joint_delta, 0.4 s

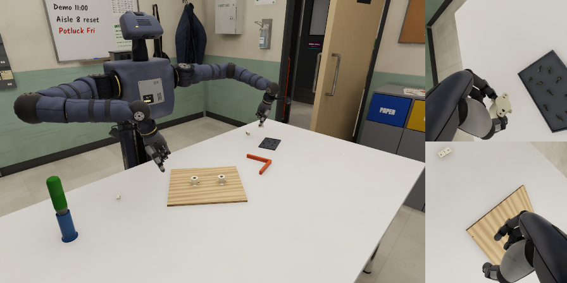R joints 93 57 -97 117 97 -69 -103, 475 -195 160, 60 4 -80, -73 44 -52, 26, tips 14 18 124, 15 75 125, 6 43 74, -10 40 66, -21 39 60. L joints 71 87 -82 90 84 -100 115, 354 557 106, -9 -47 -88, 49 -79 37, 13, tips 15 -28 124, 15 -67 125, 7 -45 62, -10 -42 56, -22 -42 51. Torso joints 652. Camera 1186 -616 624, -66 63 -41, 69 73 0

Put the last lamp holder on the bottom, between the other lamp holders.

R516469477571374503348501t500500500i500500500m500500500r500500499l500500500 L508460535568589500595487t501488497i502511497m500500500r500500500l500500500
